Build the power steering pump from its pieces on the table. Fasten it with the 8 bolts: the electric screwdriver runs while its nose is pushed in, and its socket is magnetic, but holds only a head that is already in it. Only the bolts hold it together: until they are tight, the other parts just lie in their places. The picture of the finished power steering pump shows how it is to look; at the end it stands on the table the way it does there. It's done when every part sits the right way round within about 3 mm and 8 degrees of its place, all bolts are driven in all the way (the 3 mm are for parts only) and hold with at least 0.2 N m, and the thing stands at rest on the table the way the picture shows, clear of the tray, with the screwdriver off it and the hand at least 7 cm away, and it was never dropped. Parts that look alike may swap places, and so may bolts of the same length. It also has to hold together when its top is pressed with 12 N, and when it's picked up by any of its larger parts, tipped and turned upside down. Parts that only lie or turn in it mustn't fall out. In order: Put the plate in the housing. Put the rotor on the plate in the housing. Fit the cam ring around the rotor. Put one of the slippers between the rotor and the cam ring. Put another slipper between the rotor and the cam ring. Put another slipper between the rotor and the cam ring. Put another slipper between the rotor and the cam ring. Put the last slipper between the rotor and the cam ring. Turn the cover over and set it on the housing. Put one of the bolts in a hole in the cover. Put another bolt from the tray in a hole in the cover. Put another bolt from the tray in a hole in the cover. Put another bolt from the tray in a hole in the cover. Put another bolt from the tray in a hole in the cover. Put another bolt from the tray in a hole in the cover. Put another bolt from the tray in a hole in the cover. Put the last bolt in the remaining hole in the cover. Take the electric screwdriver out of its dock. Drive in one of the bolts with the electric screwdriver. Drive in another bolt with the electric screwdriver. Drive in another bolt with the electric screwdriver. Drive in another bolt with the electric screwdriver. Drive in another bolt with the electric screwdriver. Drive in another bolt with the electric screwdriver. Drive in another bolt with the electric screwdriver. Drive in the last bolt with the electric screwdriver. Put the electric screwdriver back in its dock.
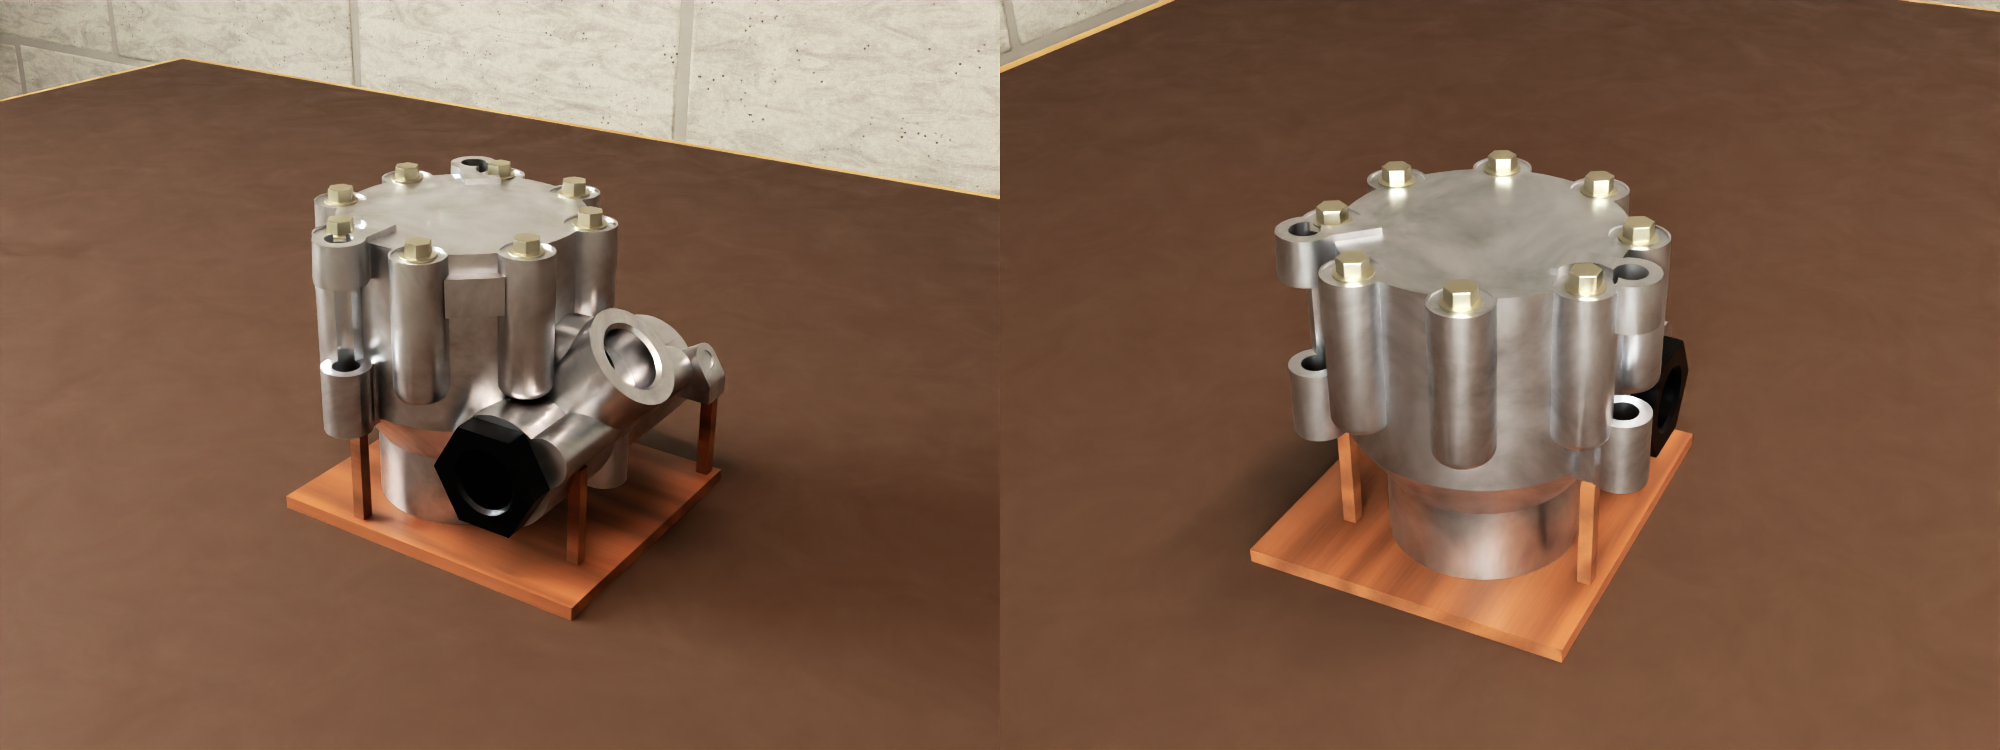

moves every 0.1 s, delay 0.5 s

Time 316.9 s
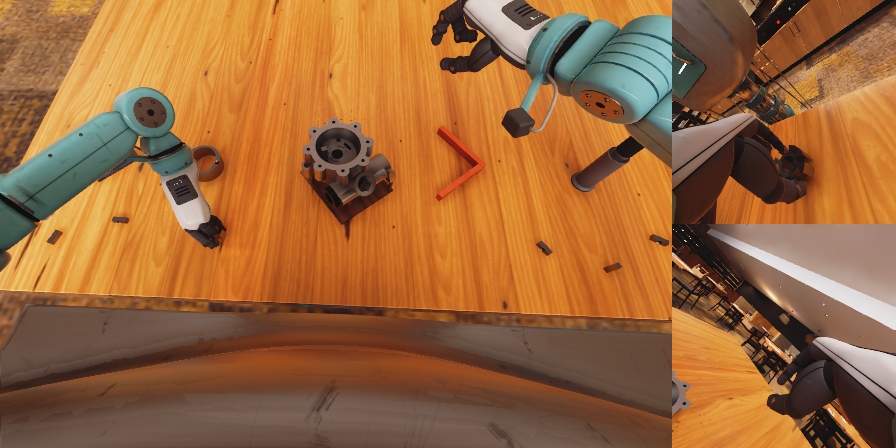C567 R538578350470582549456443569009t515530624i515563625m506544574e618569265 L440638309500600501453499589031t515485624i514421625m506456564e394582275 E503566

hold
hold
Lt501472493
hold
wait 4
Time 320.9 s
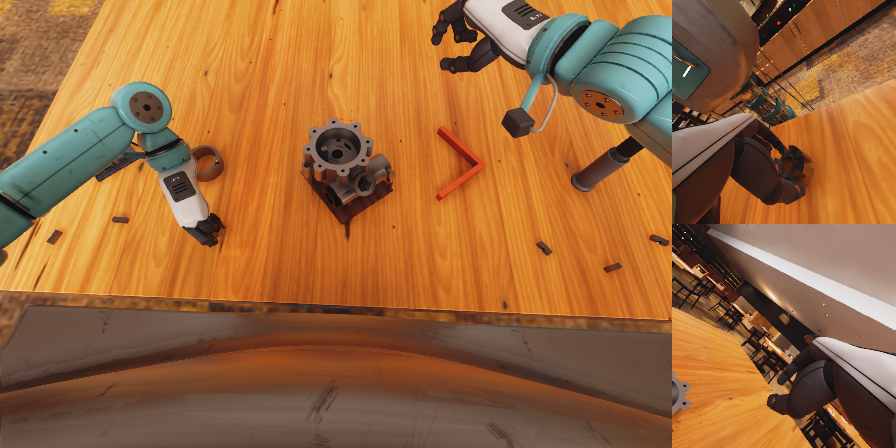C567 R538578350470582549456443569009t515530624i515563625m506544574e618569265 L440637309500600501454499589032t514485624i514421625m506455563e393581275 E503566

Lt503472493
hold
hold
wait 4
Lt503472494
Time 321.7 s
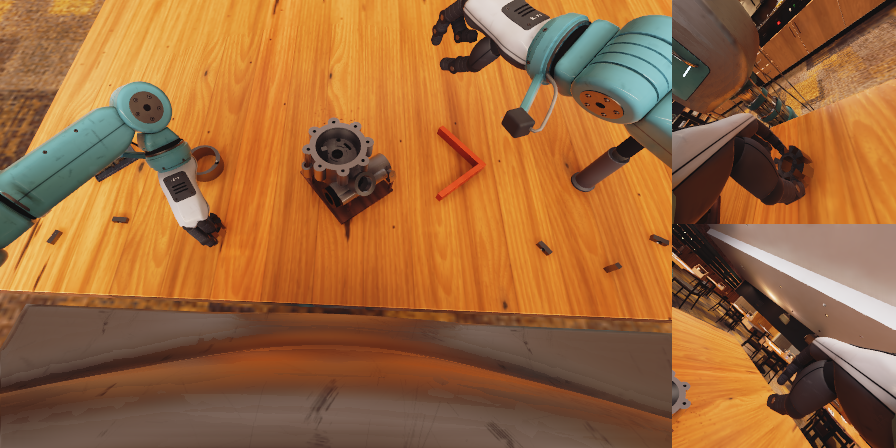C567 R538578350470582549456443569009t515530624i515563625m506544574e618569265 L440637309500600501454499589031t514485624i514421625m506455563e393581275 E503566

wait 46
L501498500500499500500
L502497501500497501500
L505494503500493501500
L507492504500490500500
L510490505500486500500
L511488506500483501500
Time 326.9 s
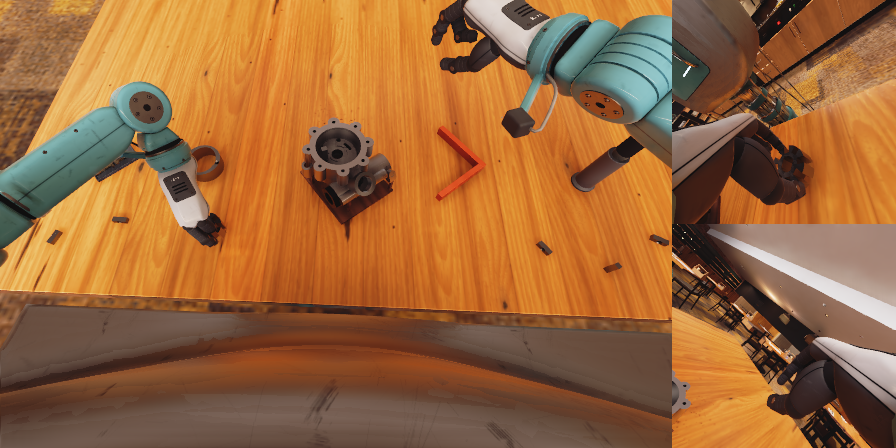C567 R538578350470582549456443569009t515530624i515563625m506544574e618569265 L440637309500600501454499589032t514485624i514421625m506455563e393581275 E503566

L513487507501482501500
L513487508501481501500
L514487508500481501500
L514487508500481501500
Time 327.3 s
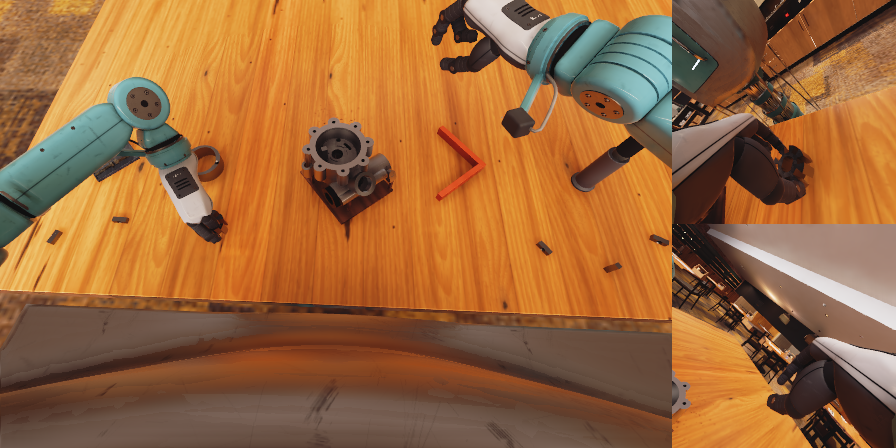C567 R538578350470582549456443569009t515530624i515563625m506544574e618569265 L442635310499600501446499584032t514485624i514421625m506455563e393581275 E503566

L515488508500481501500
L515488508500481500500
L515489509500481500500
L514489509500481501500
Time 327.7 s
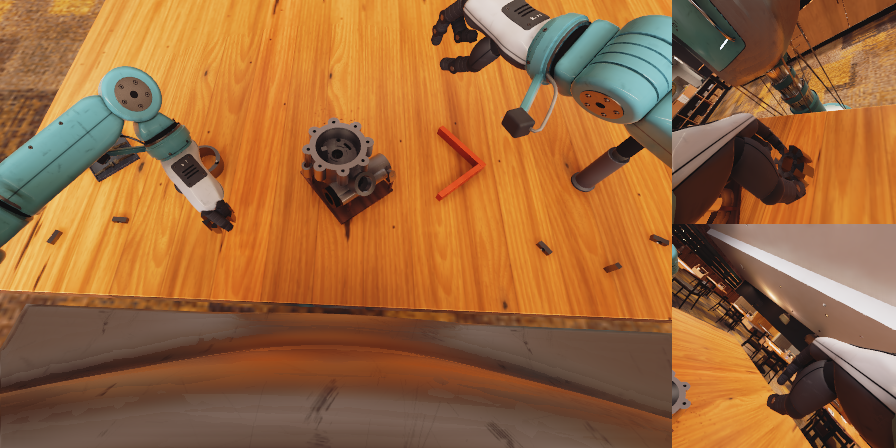C567 R538578350470582549456443569009t515530624i515563625m506544574e618569265 L447630313497600501426497567032t514485624i514421625m506455563e393581274 E503566

L515489509500481501500
L515489509500481501500
L515489509500481501500
L515489509500481501500
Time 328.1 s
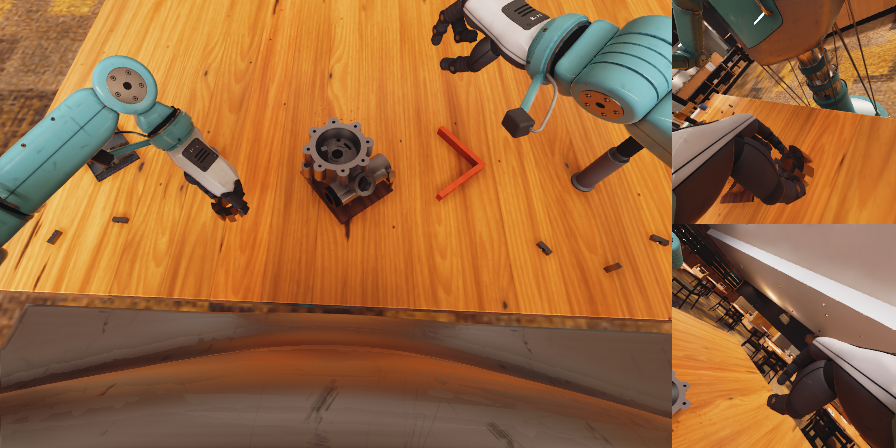C567 R538578350470582549456443569009t515530624i515563625m506544574e618569265 L453625316496600500410496544032t514485624i514421625m506455563e393582274 E503566

L516490509500481501500
L516490509500481501500
L516491509500480501500
L516491510500480500500
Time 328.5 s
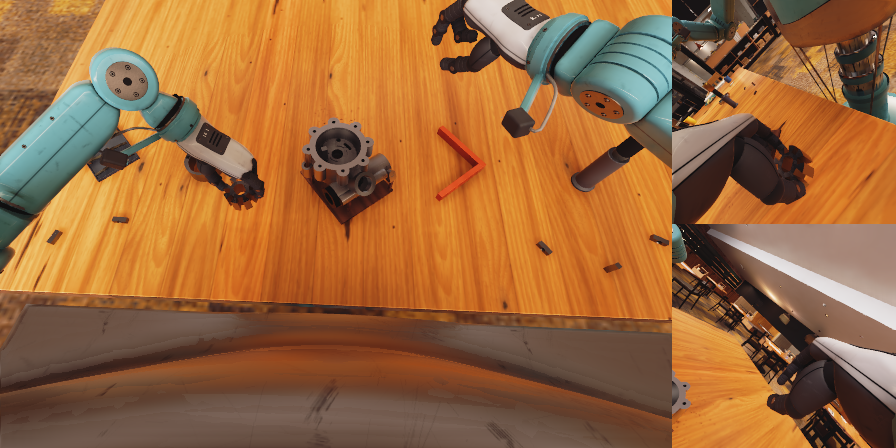C567 R538578350470582549456443569009t515530624i515563625m506544574e618569265 L459621320494600499402495518032t514485624i514421625m506455563e395583275 E503566

L516491510499481500500
L516491510499481501500
L516492509499481501500
L516493509500481501500
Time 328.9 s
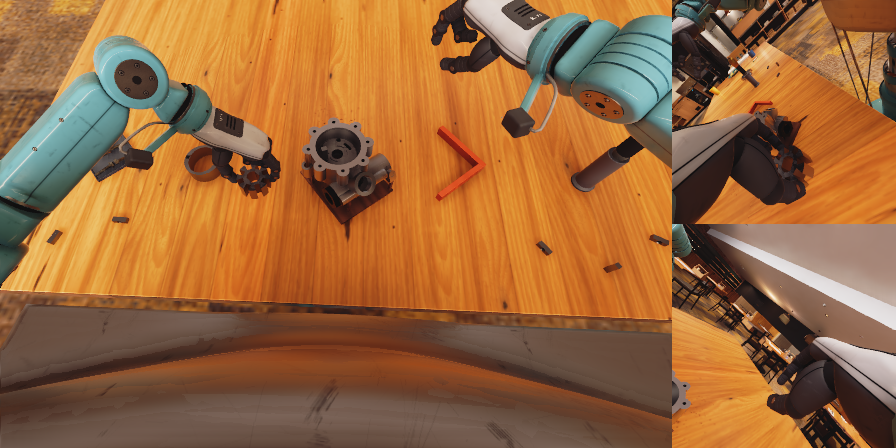C567 R538578350470582549456443569009t515530624i515563625m506544574e618569265 L466617324493600497401493490032t514485624i514421625m506455563e398584276 E503566

L516493510500481500500
L517493510499481500500
L516493510499481500500
L516493510499481501500
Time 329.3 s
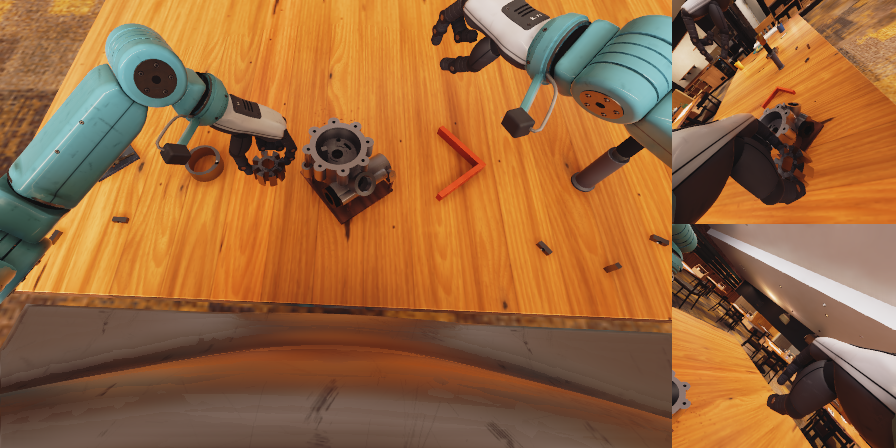C567 R538578350470582549456443569009t515530624i515563625m506544574e618569265 L473613328494600494408492462032t514485624i514421625m506455563e402586279 E503566

L517493510499481501500
L517494510499481500500
L517496510500481500500
L516496510500481500500
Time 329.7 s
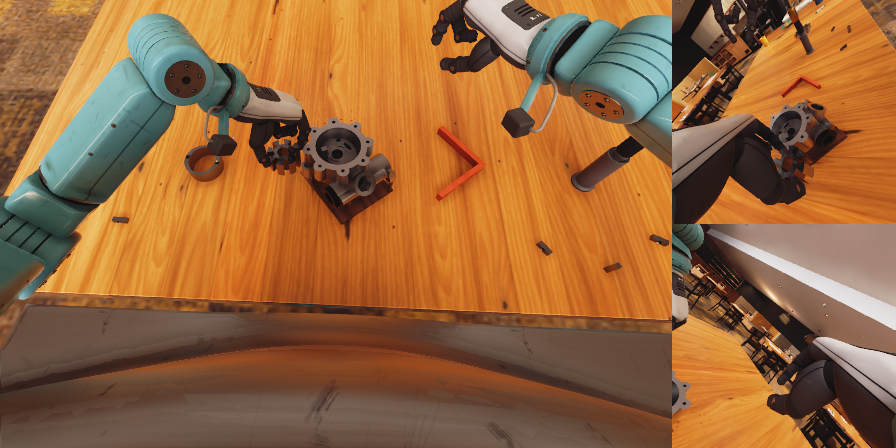C567 R538578350470582549456443569009t515530624i515563625m506544574e618569265 L479611332496599491422491438032t514485624i514421625m506455563e409588282 E503566

L517497509499481500500
L517499510499481500500
L517501510499481500500e521496509
L515502509499483500500e515492511
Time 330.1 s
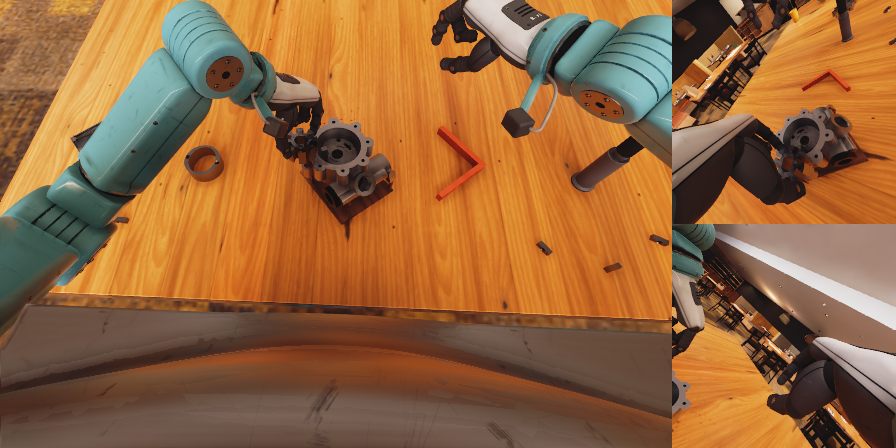C567 R538578350470582549456443569009t515530624i515563625m506544574e618569265 L487608336498599488442489419032t514485624i514421625m506455563e419589286 E503566

L513505507500485500500e510491510
L510507506500488500500e506492509
L507508504500492500500e503494506
L504507502500495500500e500496504
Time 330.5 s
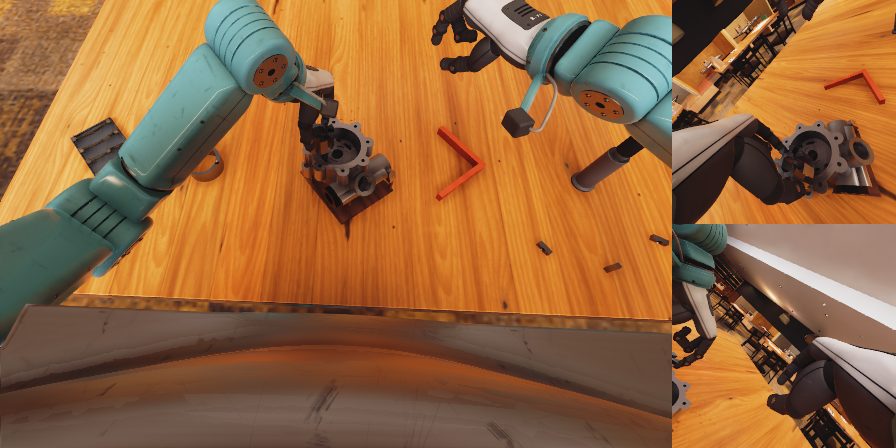C567 R538578350470582549456443569009t515530624i515563625m506544574e618569265 L494608340502599487467488407032t514485624i514421625m506455563e429589289 E503566

L502505501
L500504500e496497503
hold
hold
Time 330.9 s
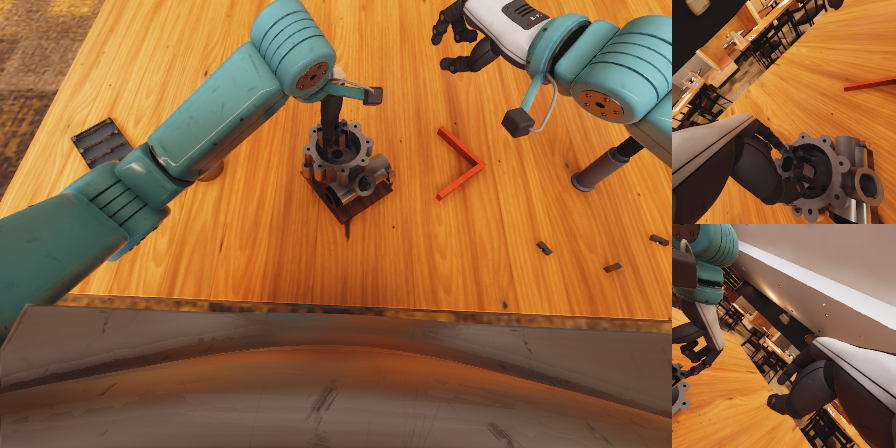C567 R538578350470582549456443569009t515530624i515563625m506544574e618569265 L499610343505599486488487402032t514485624i514421625m506455563e434586293 E503566

hold
hold
hold
hold
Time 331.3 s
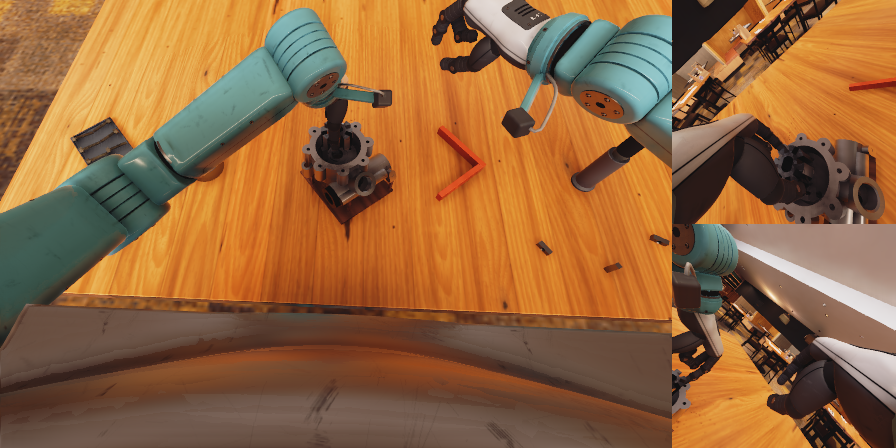C567 R538578350470582549456443569009t515530624i515563625m506544574e618569265 L501613344505599487493487401032t514485624i514421625m506455563e434585294 E503566

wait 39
L500500500
L500501500500499500500
L500502500499498499500
L500503500
L499503500
L499502499
hold
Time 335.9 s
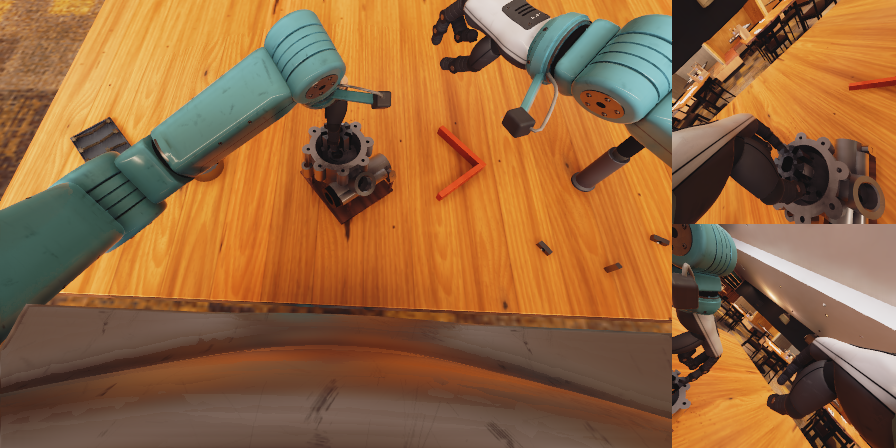C567 R538578350470582549456443569009t515530624i515563625m506544574e618569265 L501613344506599487492487401032t514485624i514421625m506455563e433584294 E503566

L501500498501499500500
L501500498503499501500
L501500497506500502500
L501501497507501503500
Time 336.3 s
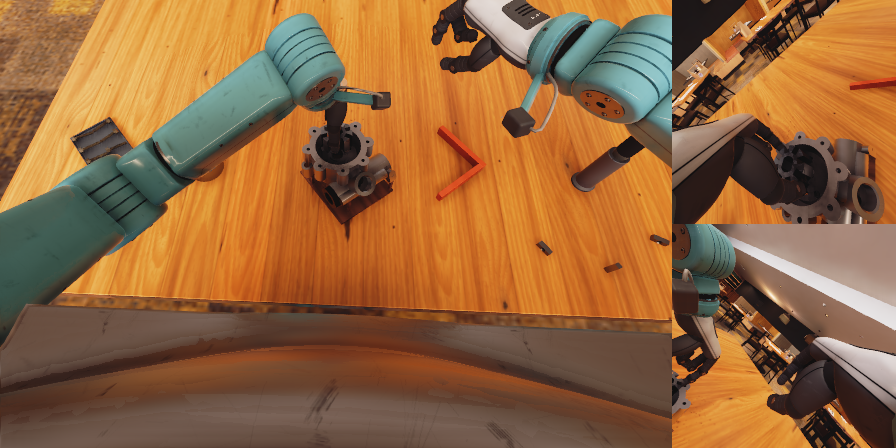C567 R538578350470582549456443569009t515530624i515563625m506544574e618569265 L501614344507599486494486401032t514485624i514421625m506455563e433585294 E503566

L501501497507500502500
L501502498505500502500
L500502499504500501500
L500502500502500501500
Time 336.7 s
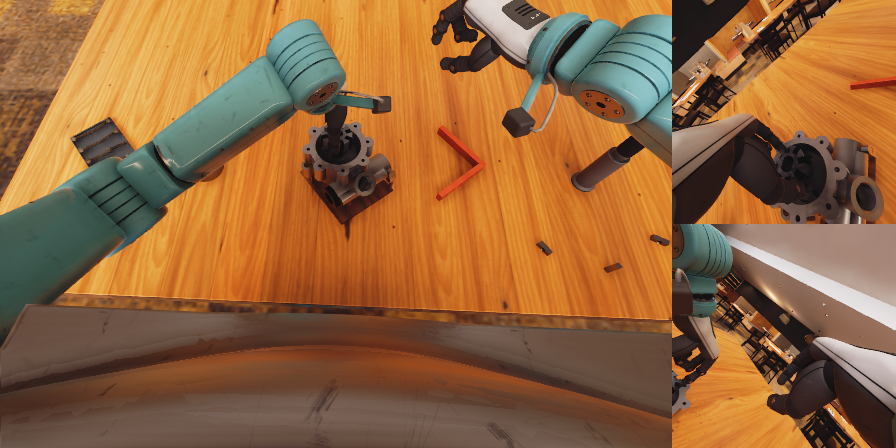C567 R538578350470582549456443569009t515530624i515563625m506544574e618569265 L501614343506599488495488401032t514485624i514421625m506455563e433585293 E503566

hold
hold
L499501500
hold
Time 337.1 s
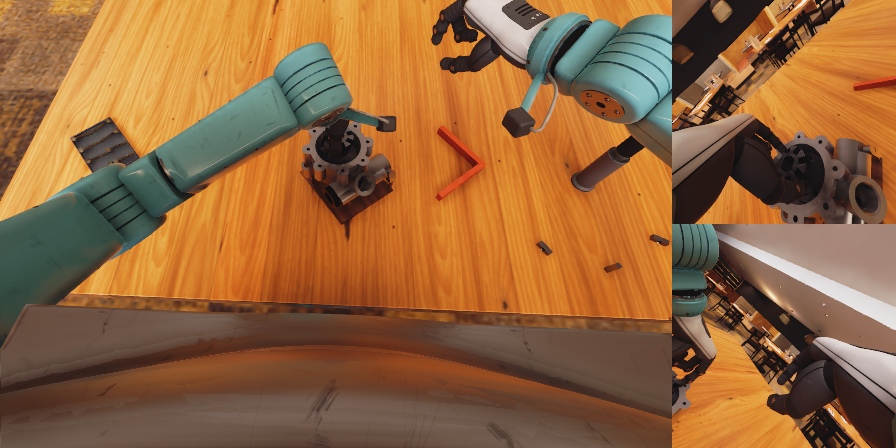C567 R538578350470582549456443569009t515530624i515563625m506544574e618569265 L501615343503600497495497400032t514485624i514421625m506455563e433587292 E503566

hold
hold
Lt501472493
hold
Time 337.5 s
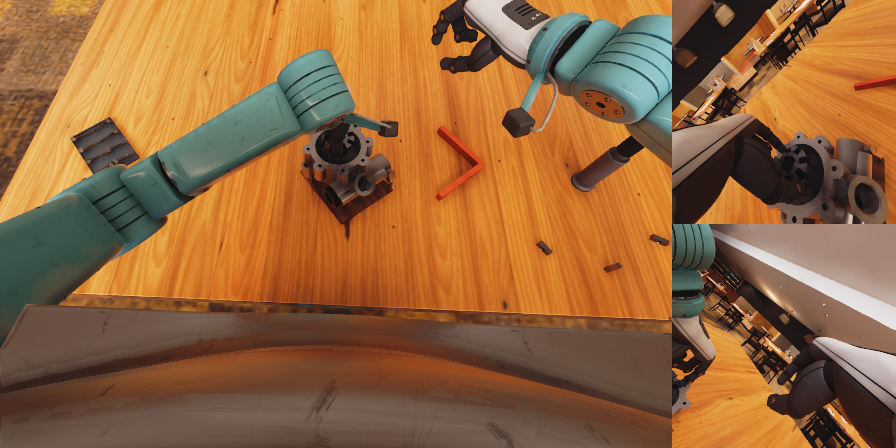C567 R538578350470582549456443569009t515530624i515563625m506544574e618569265 L501615343502600499495499400032t515485624i514422625m506455563e433587292 E503566

hold
hold
hold
hold
hold
Lt500472494
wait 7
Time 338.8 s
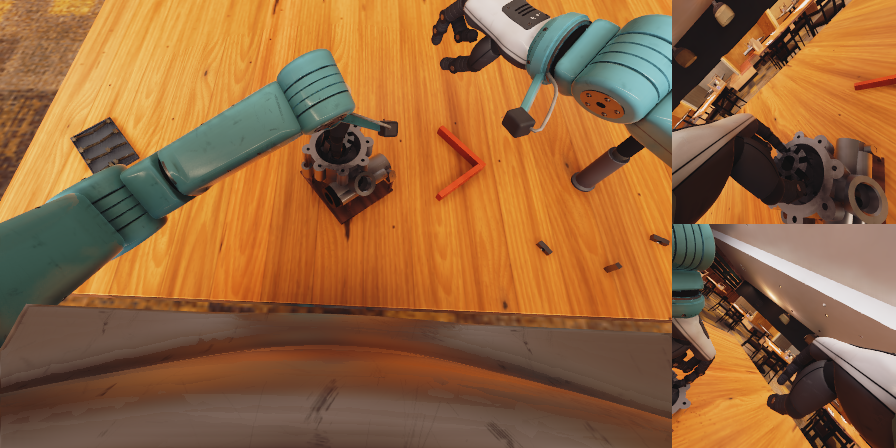C567 R538578350470582549456442569009t515530624i515563625m506544574e618569265 L501615343502600499495499400032t515485624i514421625m506455563e433587292 E503566

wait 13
L498500501499500498500
L498500501498500496500
L497499501497500494500
L497498502496500492500
L498498502496500491500
L498498503496500491500
L498498503496500491500t501471493
L498497502496500491500
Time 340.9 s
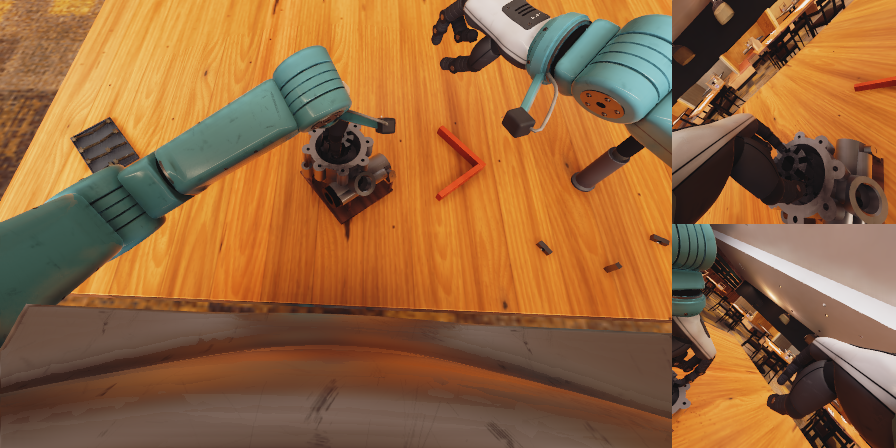C567 R538578350470582549456442569009t515530624i515563625m506544574e618569265 L501615343505600497495498400032t515485624i514422625m506455563e432587292 E503566

L498497501497500493500
L499497501498500495500
Lt504472494
L500499501
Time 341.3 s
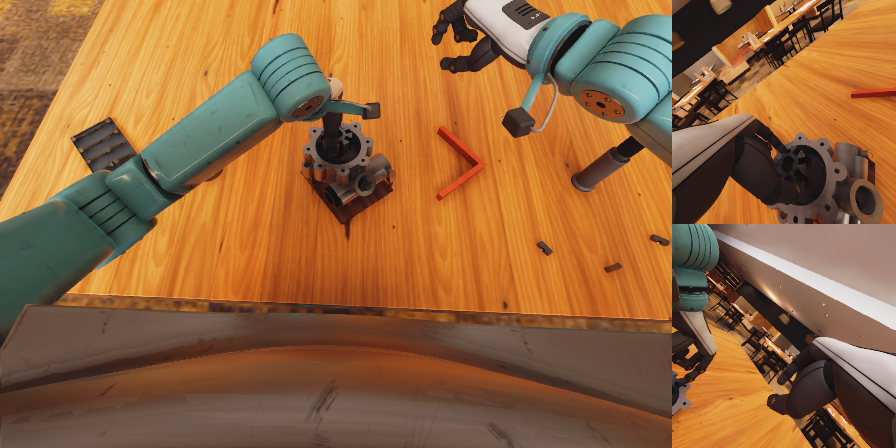C567 R538578350470582549456443569009t515530624i515563625m506544574e618569265 L500614343516598491494492400032t513485624i514422625m506455563e429588290 E503566

hold
hold
Li504528494
hold
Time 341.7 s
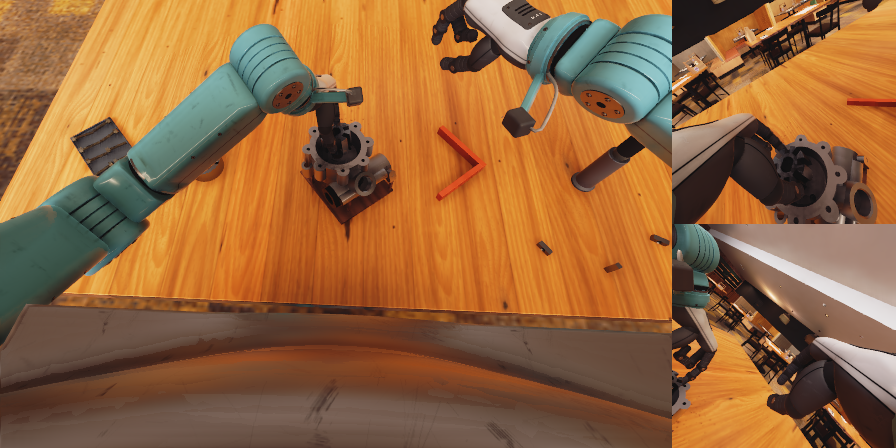C567 R538578350470582549456443569009t515530624i515563625m506544574e618569265 L500613344526596487493488401032t512485624i514422625m506455563e427589289 E503566

hold
hold
Lt504471493
hold
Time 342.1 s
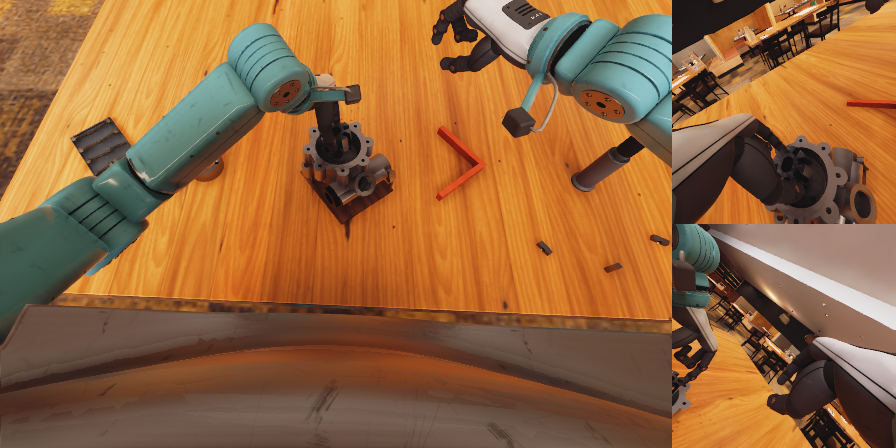C567 R538578350470582549456443569009t515530624i515563625m506544574e618569265 L500613344526595486493488401032t513485624i514422625m506455563e427589289 E503566

hold
hold
Lt505472493
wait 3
Lt503472494
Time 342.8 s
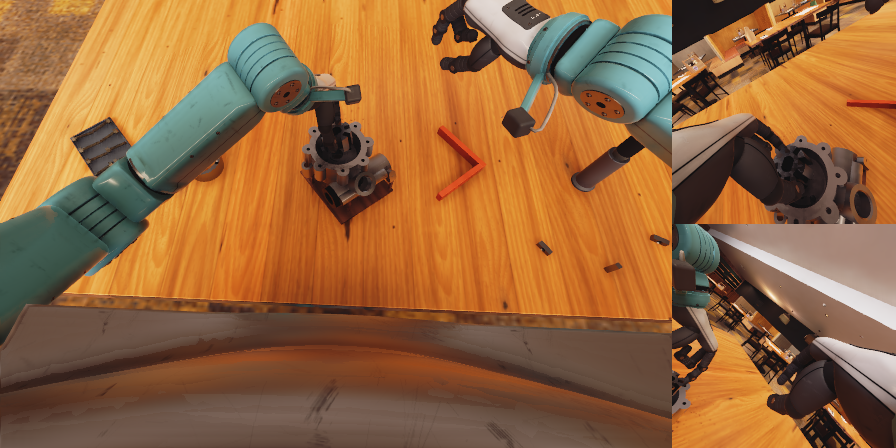C567 R538578350470582549456443569009t515530624i515563625m506544574e618569265 L500613344526595486493488401031t513485624i516421626m506455563e427589289 E503566

hold
hold
hold
hold
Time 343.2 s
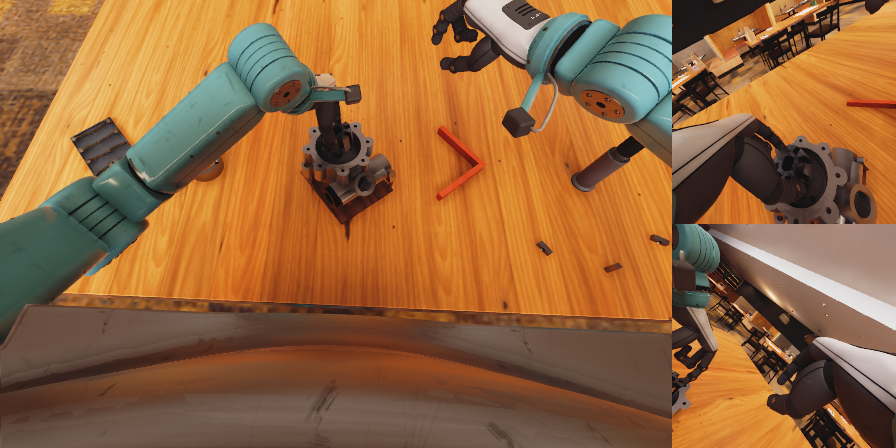C567 R538578350470582549456443569009t515530624i515563625m506544574e618569265 L500613344526595486493488401031t515484624i516421626m506455563e427589289 E503566

hold
hold
hold
hold
Lt504472493
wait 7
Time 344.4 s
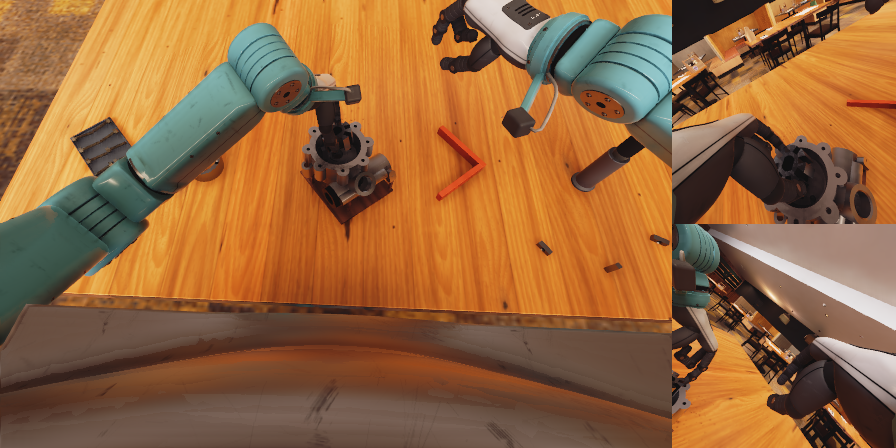C567 R538578350470582549456443569009t515530624i515563625m506544574e618569265 L500613344526595486493488401031t515484624i516421626m506455563e427589289 E503566

hold
hold
hold
Lt502472493
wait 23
L500499500499500502500
L501499500499499504500
L502500500500498506500e507494508
L502500500500498508500
L501501500500499507500
L501501500500500504500
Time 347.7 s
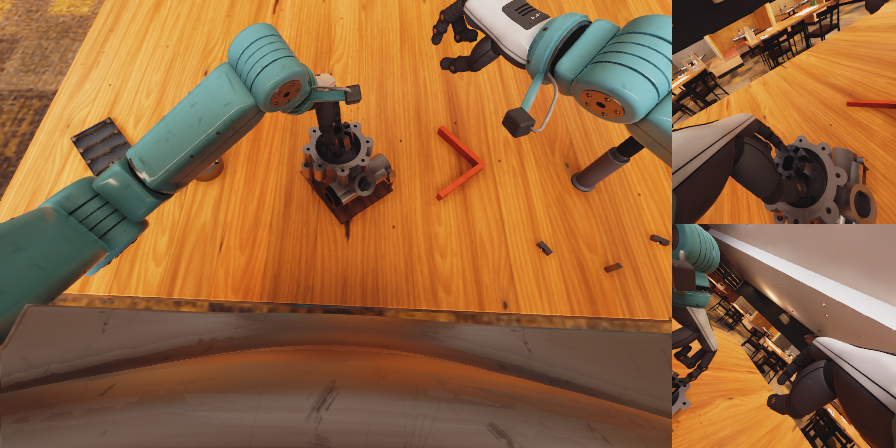C567 R538578350470582549456443569009t515530624i515563625m506544574e618569265 L500613344526596486493488401031t516484624i516421626m506455563e427589289 E503566

L500501499
L501500499
L501500498
L501500498502500501500
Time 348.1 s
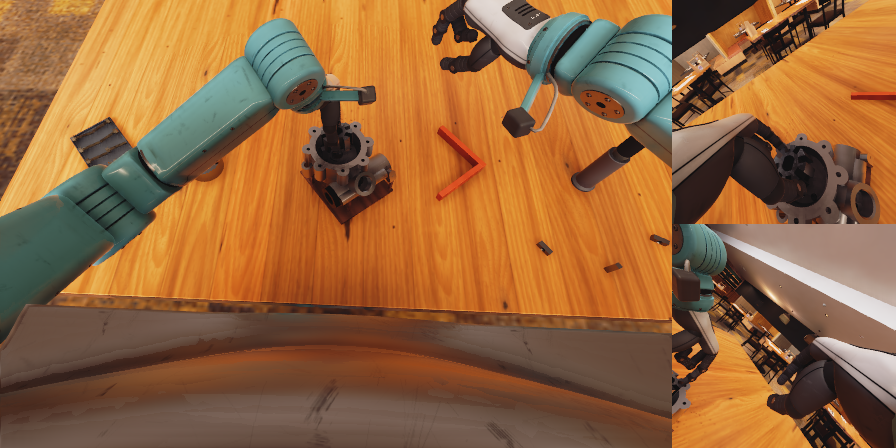C567 R538578350470582549456443569009t515530624i515563625m506544574e618569265 L500614344517597486497486401031t516484624i516421626m506455563e430587291 E503566

L501500497505500502500t502471493i503530492
L501500497507500502500
L501500497507500502500t502472493
L501501498506500502500
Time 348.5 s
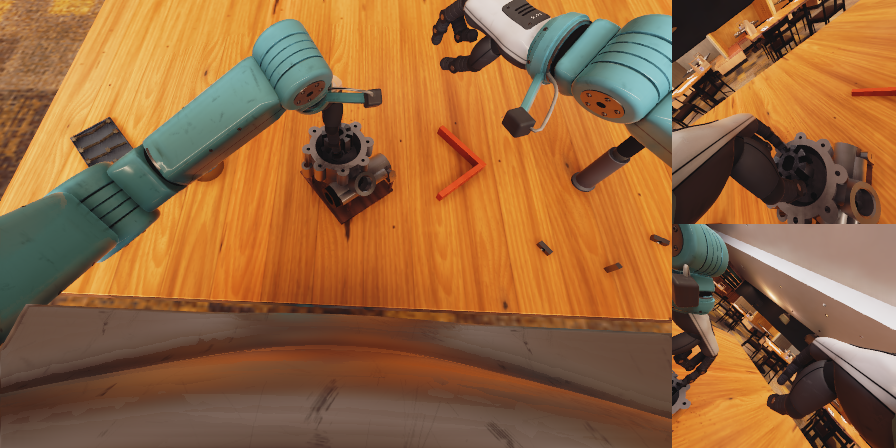C567 R538578350470582549456443569009t515530624i515563625m506544574e618569265 L501614344515598486497487401031t516484624i516421626m506455563e431586292 E503566

L501501499504500502500
L500501500502500501500
L500500500501500500500
hold
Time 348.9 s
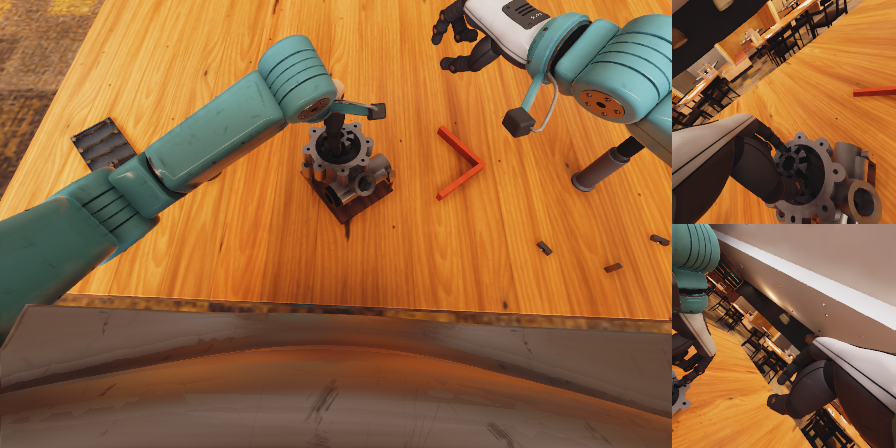C567 R538578350470582549456443569009t515530624i515563625m506544574e618569265 L501615343513599493497494400026t515481624i516424626m506455563e431587291 E503566

L500499500
hold
hold
Lt503472493
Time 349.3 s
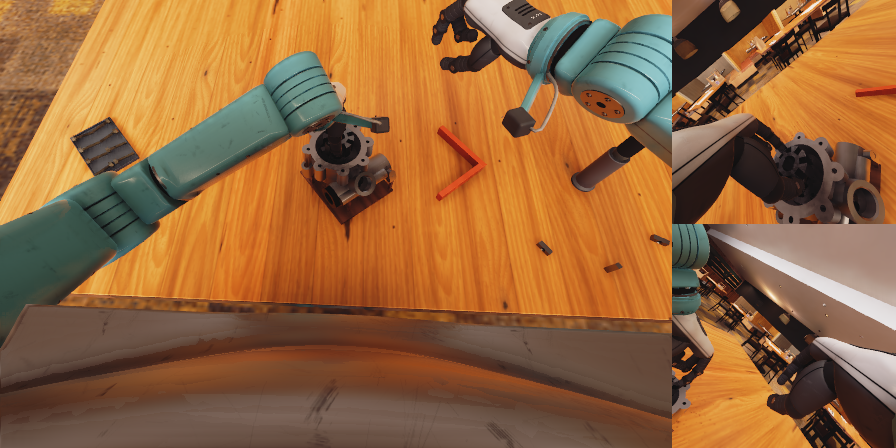C567 R538578350470582549456443569009t515530624i515563625m506544574e618569265 L501615343511599499497499400026t515481624i516424626m506455563e430588290 E503566

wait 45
Lt503472492
hold
hold
hold
hold
hold
hold
hold
hold
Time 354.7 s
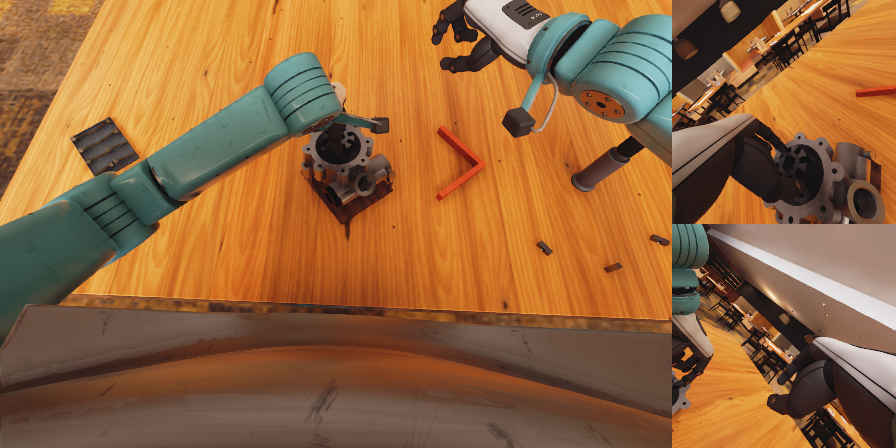C567 R538578350470582549456443569009t515530624i515563625m506544574e618569265 L501615343511599499497499400026t516481624i516424626m506455563e430588290 E503566

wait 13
L499500500
L499502500501500499500
L499504499501500497500
L499505499501500497500
L499504499501501497500
L499503499
L499501500500502499500
L500500500500504499500
L501499500500504499500
